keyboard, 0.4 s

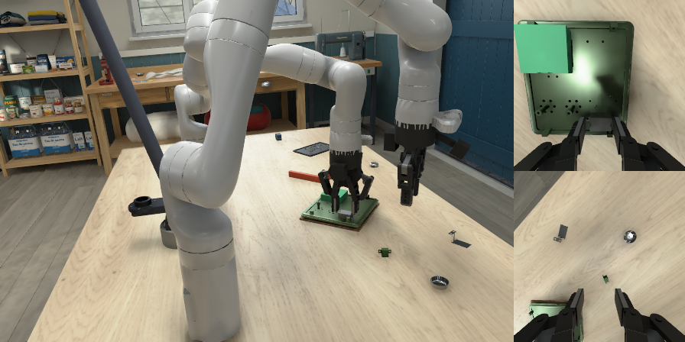R 284 348 782, 0 100 5, -53 4 -85, 44. L 189 451 955, 0 100 0, 86 0 -51, 39. Camera 1265, -2 34 94, 100 7 0

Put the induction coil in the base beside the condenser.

R> a12 r16 w64 i8 q24 l2 L> d4 r34 w55 q10 z6
